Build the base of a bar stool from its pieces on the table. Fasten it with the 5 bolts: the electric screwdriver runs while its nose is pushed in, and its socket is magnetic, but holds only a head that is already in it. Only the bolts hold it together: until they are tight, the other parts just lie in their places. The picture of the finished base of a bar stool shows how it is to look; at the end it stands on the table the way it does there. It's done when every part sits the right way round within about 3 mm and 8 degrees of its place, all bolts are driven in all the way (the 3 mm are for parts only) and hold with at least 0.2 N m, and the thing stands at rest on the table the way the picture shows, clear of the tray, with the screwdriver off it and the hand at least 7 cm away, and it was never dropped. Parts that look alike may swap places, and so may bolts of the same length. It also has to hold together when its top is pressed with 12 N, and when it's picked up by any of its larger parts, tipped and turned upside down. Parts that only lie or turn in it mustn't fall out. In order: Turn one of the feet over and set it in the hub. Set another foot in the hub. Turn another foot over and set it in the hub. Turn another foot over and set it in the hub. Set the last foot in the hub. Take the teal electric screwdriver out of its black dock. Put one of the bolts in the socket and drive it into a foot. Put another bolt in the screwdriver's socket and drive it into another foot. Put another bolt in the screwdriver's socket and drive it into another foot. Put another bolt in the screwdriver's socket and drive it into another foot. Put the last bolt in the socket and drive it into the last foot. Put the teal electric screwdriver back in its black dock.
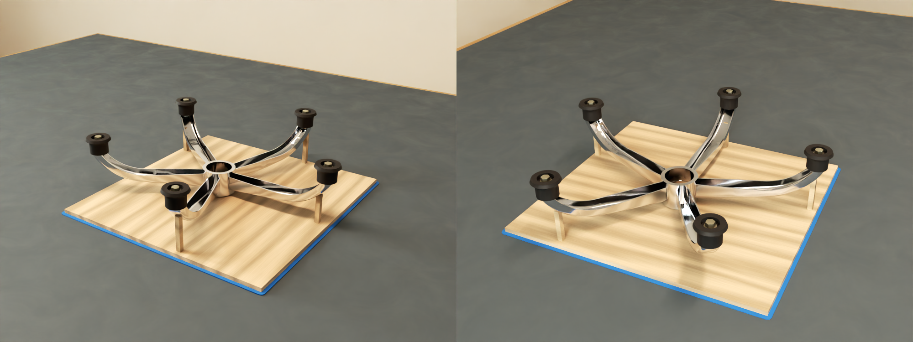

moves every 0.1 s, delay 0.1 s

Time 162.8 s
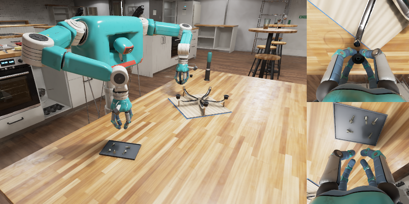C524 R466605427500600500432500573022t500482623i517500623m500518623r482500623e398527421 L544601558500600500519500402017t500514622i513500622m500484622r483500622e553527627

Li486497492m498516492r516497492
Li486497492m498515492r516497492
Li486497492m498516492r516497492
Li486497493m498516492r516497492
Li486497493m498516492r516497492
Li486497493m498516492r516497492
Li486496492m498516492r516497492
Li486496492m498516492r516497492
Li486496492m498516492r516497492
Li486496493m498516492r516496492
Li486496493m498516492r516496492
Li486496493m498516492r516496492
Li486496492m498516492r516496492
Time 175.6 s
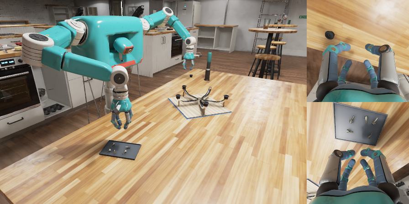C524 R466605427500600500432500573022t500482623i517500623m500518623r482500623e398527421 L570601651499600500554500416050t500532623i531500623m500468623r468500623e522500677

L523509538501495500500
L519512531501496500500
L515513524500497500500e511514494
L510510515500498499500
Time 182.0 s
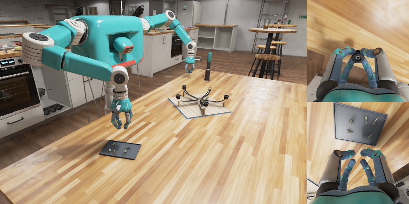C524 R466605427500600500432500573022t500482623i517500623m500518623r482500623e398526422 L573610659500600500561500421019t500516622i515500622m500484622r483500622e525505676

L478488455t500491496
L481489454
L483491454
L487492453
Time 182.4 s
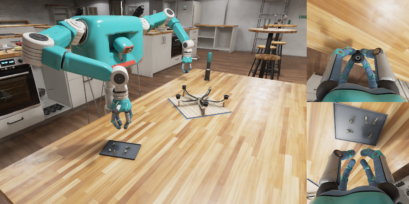C524 R466605427500600500432500573022t500482623i517500623m500518623r482500623e398526422 L563606640500600500561500421018t500516622i515500622m500484622r484500622e524503676

L491492452
L494492452e520511483
L497492453
L503491452
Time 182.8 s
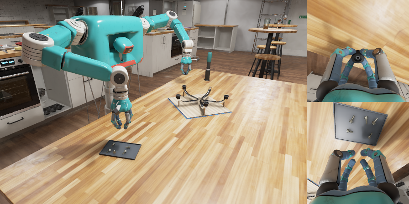C524 R466605427500600500432500573022t500482623i517500623m500518623r482500623e398526422 L559603619500600500562500421018t500516622i515500622m500484622r484500622e531507671

L507492451m501515492
L510492452m501515492
L513492453500501500500m501515492
L516492454m501515492
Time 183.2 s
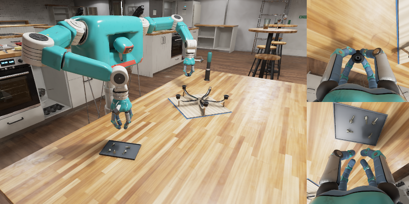C524 R466605427500600500432500573022t500482623i517500623m500518623r482500623e398526422 L562600598500600500562501421018t500516622i515500622m500484622r484500622e541514659

L519493455m501515492
L522495457m501515492
L525496457m501515493e515509458
L527497459m501515493
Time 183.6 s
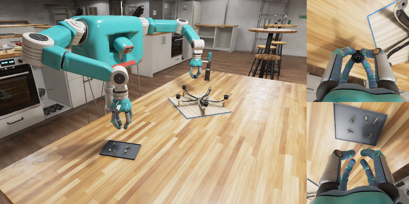C524 R466605427500600500432500573022t500482623i517500623m500518623r482500623e398526422 L571598578499600501561501421018t500516622i515500622m500484622r484500622e550520642

L527499461m501515493
L523501466m501515492
L518505473m501515492
L513505481i486499493m501515492
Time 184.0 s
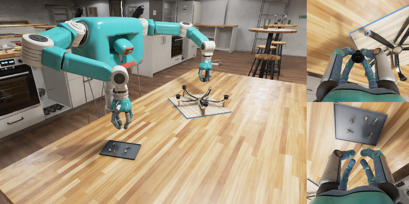C524 R466605427500600500432500573022t500482623i517500623m500518623r482500623e398527421 L582598561499600501561501421018t500516622i515500622m500484622r484500622e554524624

L508504489m501515492
L504502496m501515492
Lm502515492
Lm502515492
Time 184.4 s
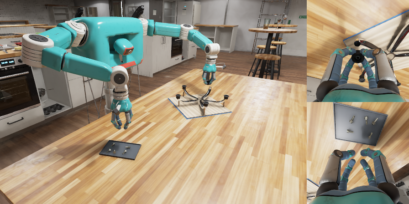C524 R466605427500600500432500573022t500482623i517500623m500518623r482500623e398527421 L587601555500600501561501421018t500516622i515500622m500484622r484500622e554527616

Lm502515492
Lm502515492
Lm502515492
Lm502515492
Lm502515492
L500498500m502515492
Li487499493m502515492
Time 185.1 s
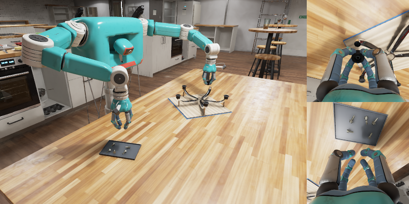C524 R466605427500600500432500573022t500482623i517500623m500518623r482500623e398527421 L587601555500600500561501421018t500516622i515500622m500484622r484500622e554527616

Li487499494m502515492r516499492
Li487499494m502515492r516499492
Li487499494m502515492
Lm502515492
Lm502515492
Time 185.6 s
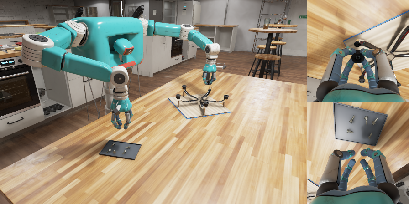C524 R466605427500600500432500573022t500482623i517500623m500518623r482500623e398527421 L587601555500600501561501421018t500516622i515500622m500484622r484500622e554527616

Lm503515492
Li487499494m503515492r516499492
Li487499494m503515492r516499492
Li487499494m503515492r516499492
Li487499494m503515492r516499492
Li487499493m503515492r516499492
L500499501i487499493m503515492r516499492
L502499501i487499493m503515492r516499492
L503500500i487499494m503515492r516499492
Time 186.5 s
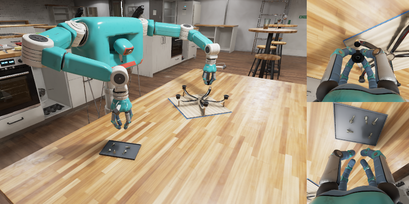C524 R466605427500600500432500573022t500482623i517500623m500518623r482500623e398527421 L587601555500600500561500421018t500516622i515500622m500484622r484500622e554527616

L503501500i487499494m503515492r516499492
L504502500i487499494m503515492r516499492
L504502500i487499494m503515492r516499492
L504501500m503515492r515499492
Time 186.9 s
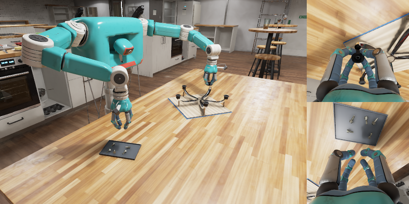C524 R466605427500600500432500573022t500482623i517500623m500518623r482500623e398527421 L589602555500600501561501421018t500516622i515500622m500484622r484500622e554528615

L504501500i487499493m503515492r515499492
L503501500i486499493m503515492r515499492
L503501500i486499493m503515492r515499492
L502502500i487499494m503515492r515499492
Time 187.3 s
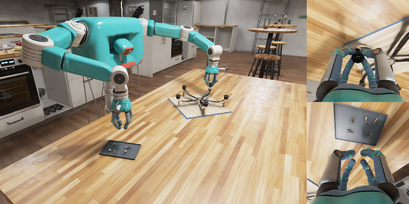C524 R466605427500600500432500573022t500482623i517500623m500518623r482500623e398527421 L591604554500600501561501421018t500516622i515500622m500484622r484500622e554529613

L501502501i487499494m503516492r515499492
L500503501i487499494m503516492r515499492
L499504501i486499493m503516492r515499492
L498504500i486499493m503515492r515499492
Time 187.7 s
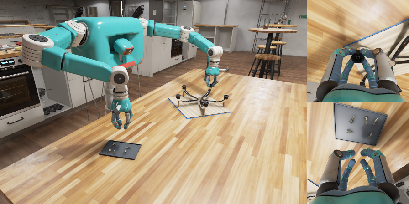C524 R466605427500600500432500573022t500482623i517500623m500518623r482500623e398527421 L592605554500600501561501421018t500516622i515500622m500484622r484500622e554531612

L498505500i486499493m504515492r515499492
L498504500t501490495i486499493m504515492r515499492
L497502500t501490495i486499493m504515492r515499492
L498501500t501490495i486499493m504515492r515499492
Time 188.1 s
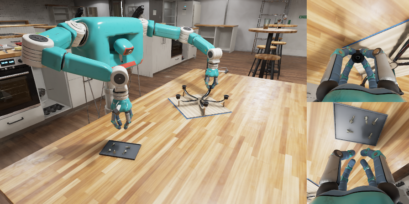C524 R466605427500600500432500573022t500482623i517500623m500518623r482500623e398527421 L591608554500600500561500421018t500516622i515500622m500484622r484500622e553532612

L498502500t501490495i487499494m504515492r514499493
Lt501490495i486499494m504515492r514499493
Lt501490495i486499494m504515492r514499493
Lt501490495i486499493m504515492r514499493
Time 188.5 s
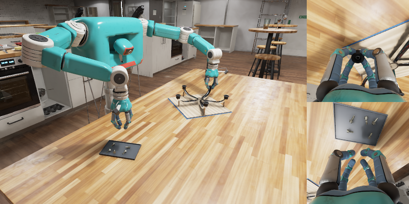C524 R466605427500600500432500573022t500482623i517500623m500518623r482500623e398527421 L591608554500600500561500421018t500516622i516500622m500485622r485500622e553532612

Lt501490495m504515492r514499493
Lt501490495i486499493m504515492r514499493
Lt500494497i491500496m503510495r509500496
Lt500498499i498500499m501502499r502500499
Lt500501500i501500500m500499500r499500500
Lt500502500i502500500m500498500r498500500
Lt500504500i503500500m500497500r497500500
Lt500506500i506500500m500495500r494500500
Lt500514501i515500500m500487501r487500501
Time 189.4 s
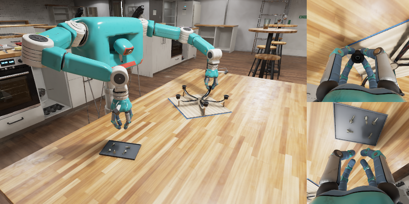C524 R466605427500600500432500573022t500482623i517500623m500518623r482500623e398527421 L591609554500600500561500421023t500519622i519500623m500482622r482500622e553532612

Lt500511501i513500500m500488501r488500501
Li509500500
Lm500495500r495500500
Lt500501500
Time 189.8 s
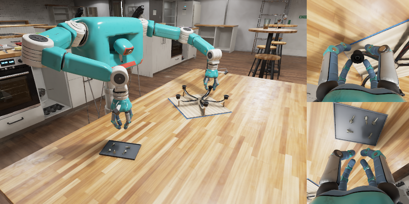C524 R466605427500600500432500573022t500482623i517500623m500518623r482500623e398527421 L591609554500600501561501421047t500531623i531500623m500471623r471500623e553532612

hold
L500496500
L500493500
L500490501
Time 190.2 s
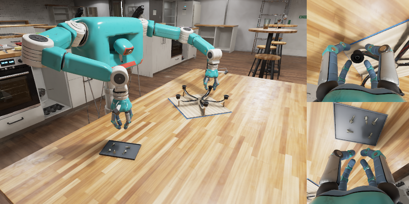C524 R466605427500600500432500573022t500482623i517500623m500518623r482500623e398527421 L591608554500600501561501421050t500532623i532500623m500469623r468500623e553532612

L499489501
L499490501
hold
hold
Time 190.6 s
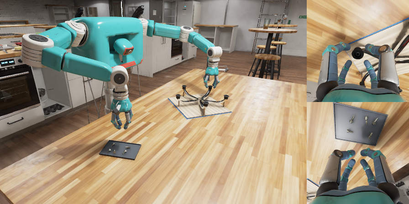C524 R466605427500600500432500573022t500482623i517500623m500518623r482500623e398527421 L591605554500600501561500421050t500532623i532500623m500468623r468500623e554530613

L499498500
hold
hold
hold
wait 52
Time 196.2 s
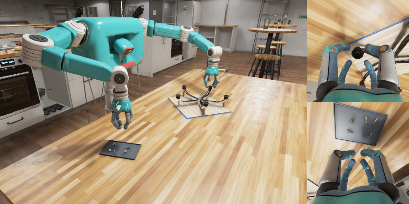C524 R466605427500600500432500573022t500482623i517500623m500518623r482500623e398527421 L591605554500600501561501421050t500532623i532500623m500468623r468500623e554530613

hold
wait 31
L500495501
L500490502
L501482506
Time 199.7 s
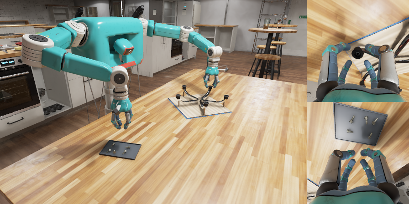C524 R466605427500600500432500573022t500482623i517500623m500518623r482500623e398527421 L591605554500600501561501421050t500532623i532500623m500468623r468500623e554530613

L503473511
L505467519t500506500i506500500m500494500r494500500
L507464529
L509465537
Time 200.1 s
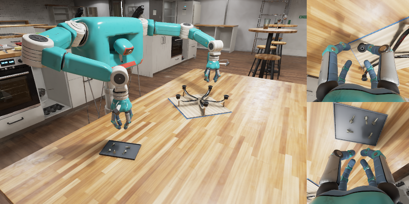C524 R466605427500600500432500573022t500482623i517500623m500518623r482500623e398527421 L593595559500600501561500421052t500533623i533500623m500468623r468500623e554524618

L508468542
L507471545500499500500
L507473547
L508476548
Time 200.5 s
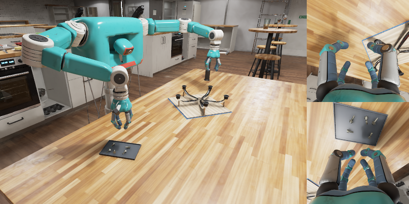C524 R466605427500600500432500573022t500482623i517500623m500518623r482500623e398527421 L596581577500600500561500421062t500537623i538500623m500463623r463500623e552516634

L510478547
L511478546
L510477544500499501500
L510478545
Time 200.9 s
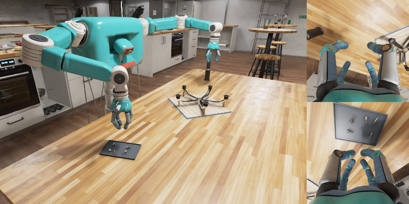C524 R466605427500600500432500573022t500482623i517500623m500518623r482500623e398527421 L601571597500600500562500421062t500538623i538500623m500463623r463500623e548511647

L510480547
L511480549
L511479551
L510480551500499500500
